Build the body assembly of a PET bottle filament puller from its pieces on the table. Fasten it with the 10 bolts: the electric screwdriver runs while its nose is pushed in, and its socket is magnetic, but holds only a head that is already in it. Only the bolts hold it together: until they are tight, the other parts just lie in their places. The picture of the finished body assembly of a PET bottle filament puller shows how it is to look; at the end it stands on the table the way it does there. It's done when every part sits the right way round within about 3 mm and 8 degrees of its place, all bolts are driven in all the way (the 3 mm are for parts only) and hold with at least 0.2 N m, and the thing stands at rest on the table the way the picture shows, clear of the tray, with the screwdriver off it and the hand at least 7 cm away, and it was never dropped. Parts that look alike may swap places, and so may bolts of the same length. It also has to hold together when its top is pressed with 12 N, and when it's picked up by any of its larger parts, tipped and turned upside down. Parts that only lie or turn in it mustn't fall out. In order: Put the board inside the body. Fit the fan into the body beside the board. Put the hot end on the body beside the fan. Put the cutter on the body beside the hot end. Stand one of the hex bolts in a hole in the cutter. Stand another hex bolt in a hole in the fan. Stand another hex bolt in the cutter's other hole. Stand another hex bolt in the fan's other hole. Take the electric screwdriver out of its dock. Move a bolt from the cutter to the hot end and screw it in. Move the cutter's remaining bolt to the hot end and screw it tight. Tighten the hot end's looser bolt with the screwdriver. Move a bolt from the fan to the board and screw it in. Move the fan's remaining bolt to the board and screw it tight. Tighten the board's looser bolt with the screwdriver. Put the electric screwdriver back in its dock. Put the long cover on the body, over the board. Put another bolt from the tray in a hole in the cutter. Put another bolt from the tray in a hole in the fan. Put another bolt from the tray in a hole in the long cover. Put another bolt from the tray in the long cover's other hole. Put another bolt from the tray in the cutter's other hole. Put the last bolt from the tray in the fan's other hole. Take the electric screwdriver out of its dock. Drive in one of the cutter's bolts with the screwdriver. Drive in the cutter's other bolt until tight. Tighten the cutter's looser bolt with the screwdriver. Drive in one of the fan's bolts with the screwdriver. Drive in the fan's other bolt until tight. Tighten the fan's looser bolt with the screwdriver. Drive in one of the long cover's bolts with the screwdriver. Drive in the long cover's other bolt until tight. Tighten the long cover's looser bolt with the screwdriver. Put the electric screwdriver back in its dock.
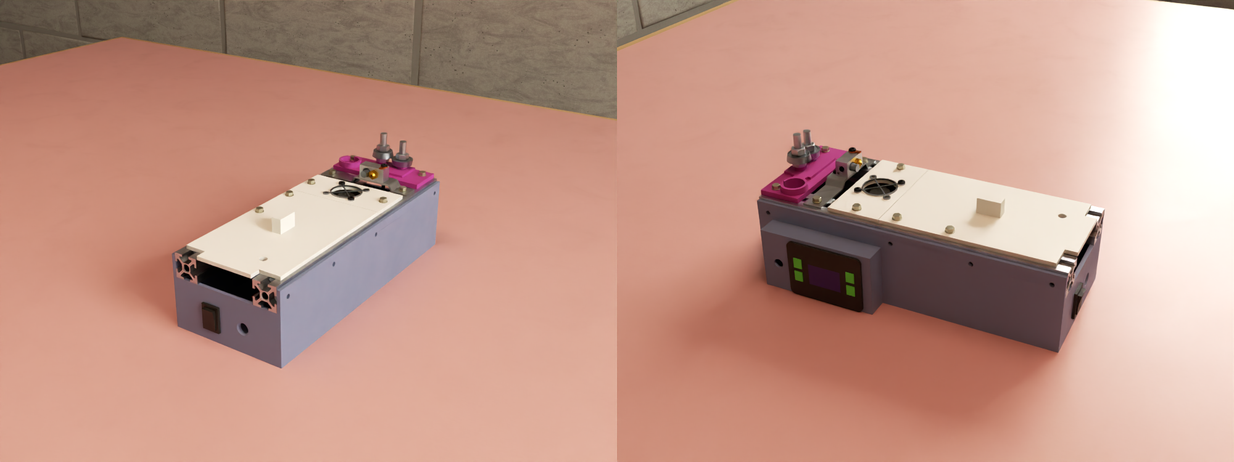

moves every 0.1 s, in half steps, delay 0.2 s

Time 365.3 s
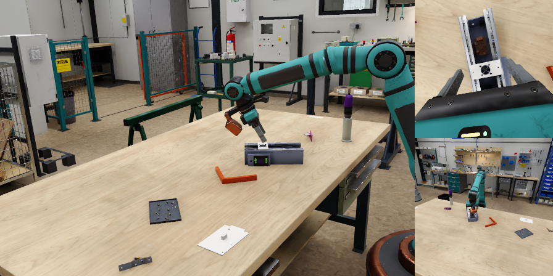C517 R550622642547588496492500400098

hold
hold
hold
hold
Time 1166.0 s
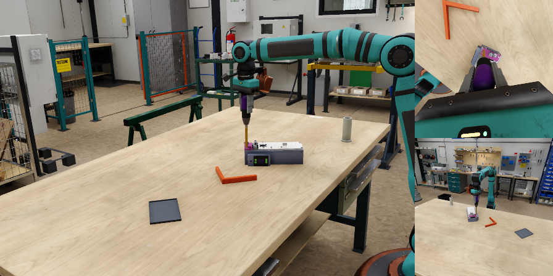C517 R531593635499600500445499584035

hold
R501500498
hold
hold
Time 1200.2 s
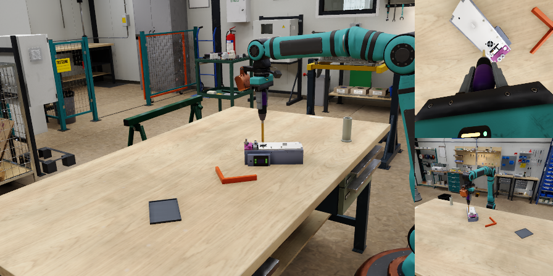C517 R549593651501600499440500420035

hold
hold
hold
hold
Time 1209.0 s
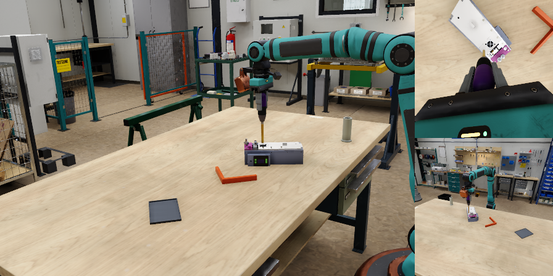C517 R549595651501600499440500420035

hold
hold
hold
hold
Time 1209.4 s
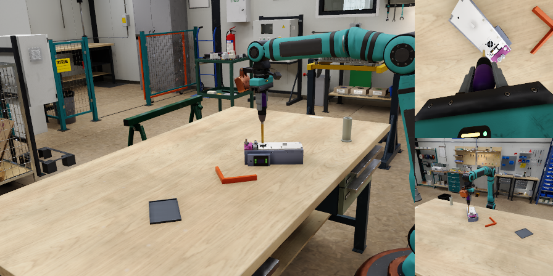C517 R549595651501600499440500420035

hold
hold
R500498497
R500496497500498500500
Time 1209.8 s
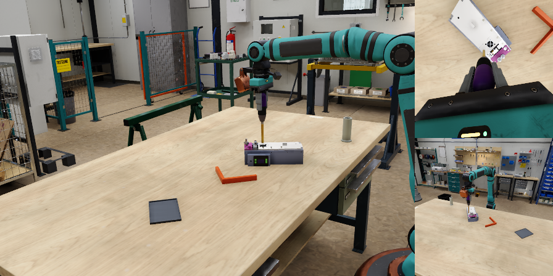C517 R549595651501600499440500420035

R500494497500494500500
R500480497500492500500
R499440498
R499406496
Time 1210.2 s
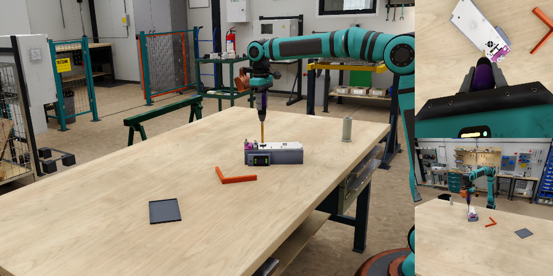C517 R549595651502600499441500419035

R500408490501504502500
R498438477501512502500
R497472453500522500500
R495496432500532500500
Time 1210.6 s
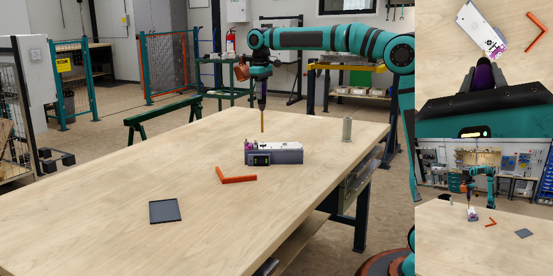C517 R549582650501600499442500419035

R497518418502538499500
R497532423501536502500
R497538443501526501500
R500534467500516500500
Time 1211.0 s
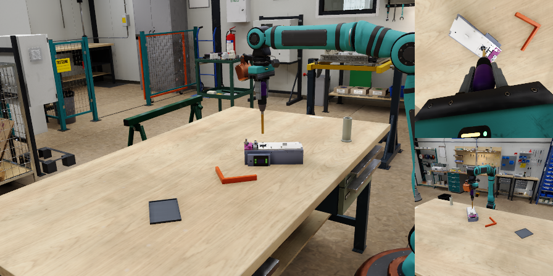C517 R548582639501600499428500431035

R502520486
R502506494
R502498497
hold
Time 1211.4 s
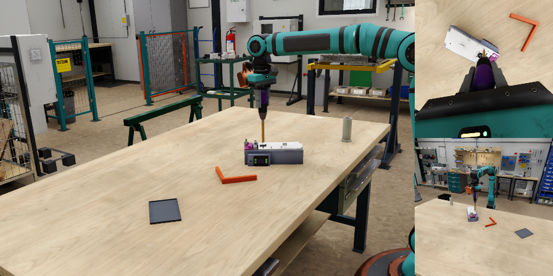C517 R547588634501600499421500438035

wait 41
R501506498
R502518497
R502522497
R502518497
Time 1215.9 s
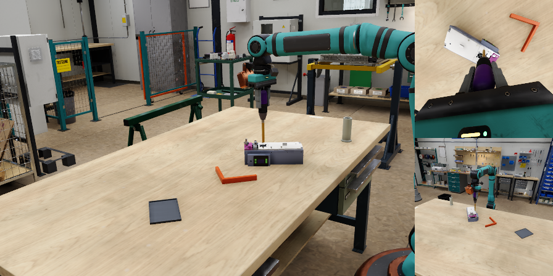C517 R547589634501600499421500438035

R502510497
R500508497
hold
hold
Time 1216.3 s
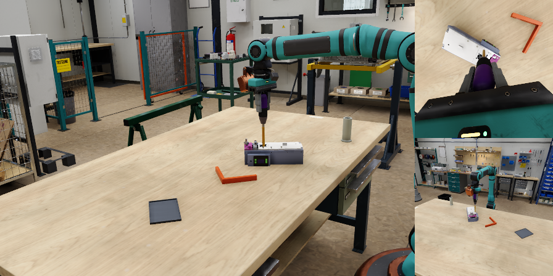C517 R548593633501600499421500438035

R501500498
R502496497
hold
R502496497
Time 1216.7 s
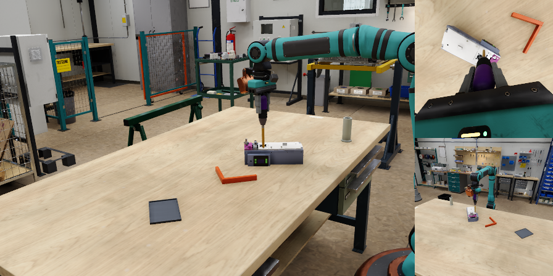C517 R547594633501600499421500438035

hold
hold
hold
hold
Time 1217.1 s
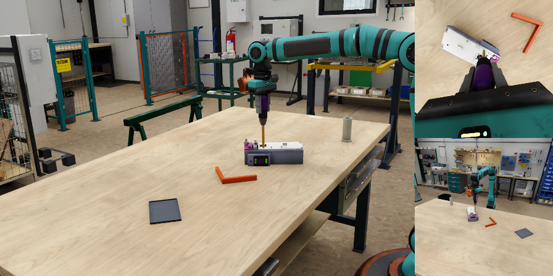C517 R548594633501600499421500438035

hold
hold
hold
hold
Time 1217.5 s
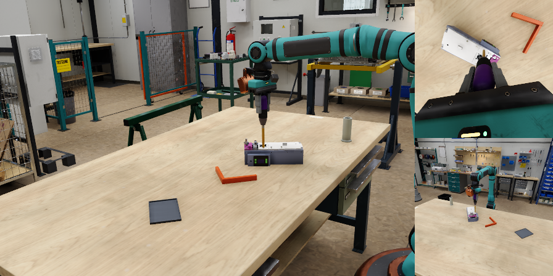C517 R548594633501600499421500438035

hold
hold
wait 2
R502498497
R502500497
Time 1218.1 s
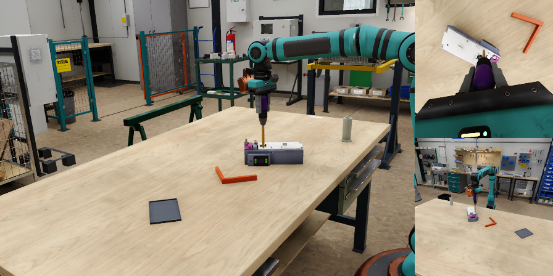C517 R548594633501600499421500438035

R502504497
hold
R500506497
R500506497
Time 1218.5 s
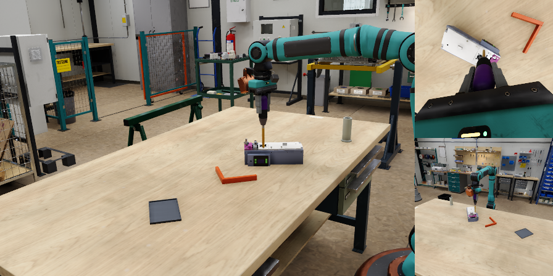C517 R548594633501600499421500438035

hold
hold
hold
hold
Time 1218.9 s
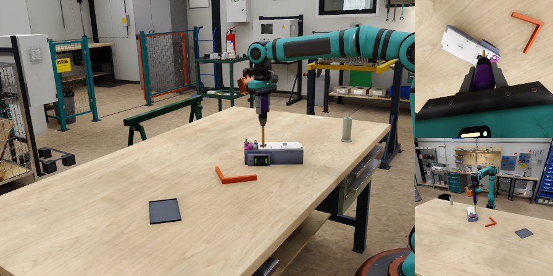C517 R547594633501600499421501438035

hold
hold
R502504497
hold
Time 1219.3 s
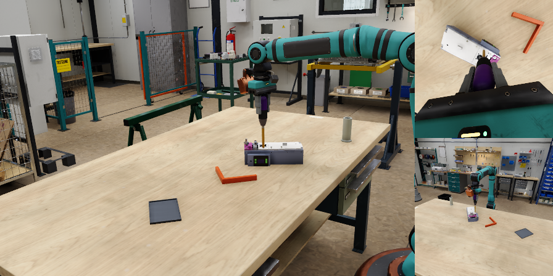C517 R547594633501600499421501438035

hold
hold
hold
hold
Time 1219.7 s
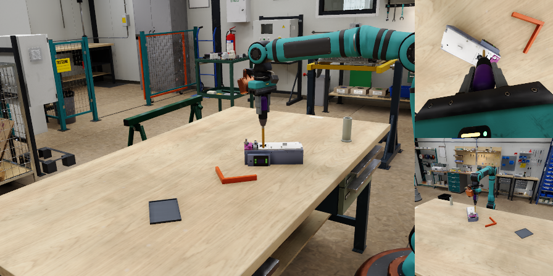C517 R547594633501600500421500438035

hold
R502504497
hold
hold
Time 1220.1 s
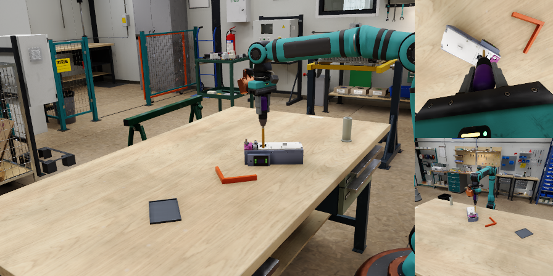C517 R547594633501600500421500438035

hold
R501504498
hold
hold
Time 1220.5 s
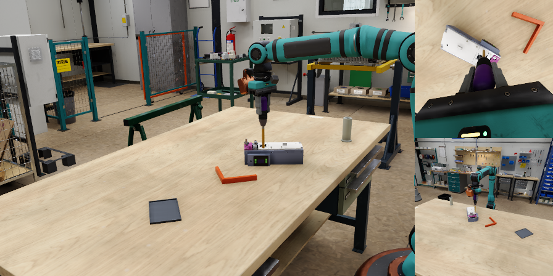C517 R548595633501600500421500438035

R502504497
hold
R502504497
hold
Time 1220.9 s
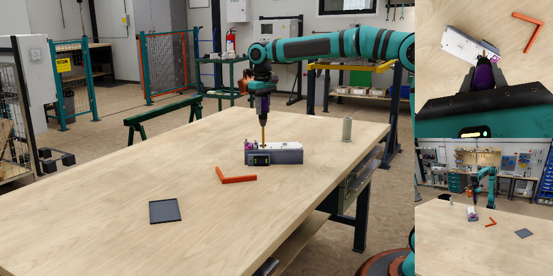C517 R547595633501600499421500438035

hold
hold
R502504497
R501506496
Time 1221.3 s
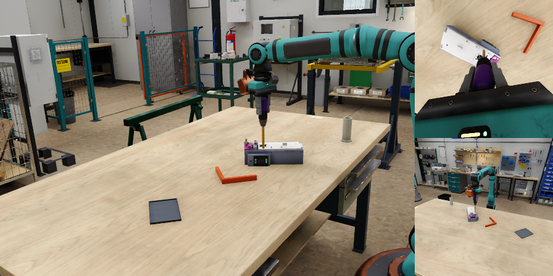C517 R548595633501600499421500438035

hold
hold
R501504498
hold
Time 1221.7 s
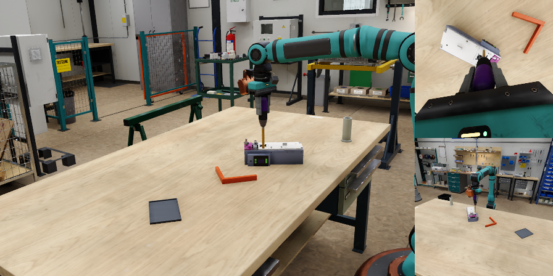C517 R547595633501600500421501438035

hold
R502504497
hold
hold
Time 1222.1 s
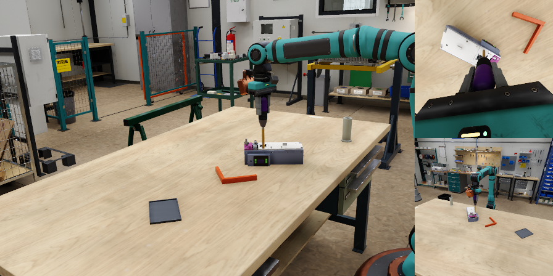C517 R547595633501600499421500438035

hold
hold
hold
hold
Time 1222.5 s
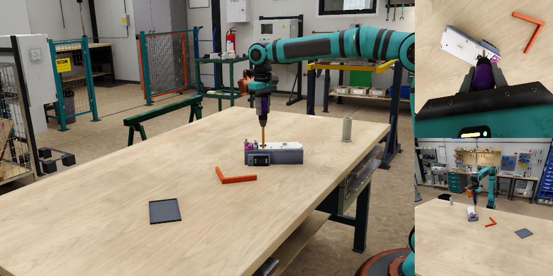C517 R548595633501600500421500438035

hold
hold
hold
hold
